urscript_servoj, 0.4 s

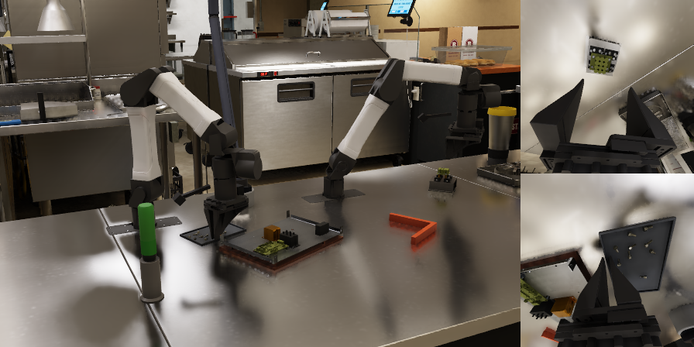R joints 44 -1 129 49 90 -64, 255 -163 778, 2 3 -100, -95 -32 -3, 9. L joints -70 30 66 80 96 -29, 156 670 882, -7 9 -99, -65 75 12, 74. Camera 1538 -589 1307, -89 38 -26, 40 92 -2
servoj([0.7747, -0.0103, 2.2548, 0.8633, 1.5642, -1.1173]) # right
rq_move(223) # right
servoj([-1.2170, 0.5293, 1.1521, 1.3970, 1.6678, -0.5114]) # left
rq_move(2) # left

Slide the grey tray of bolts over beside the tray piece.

servoj([0.7746, -0.0305, 2.2228, 0.9087, 1.5642, -1.1150]) # right
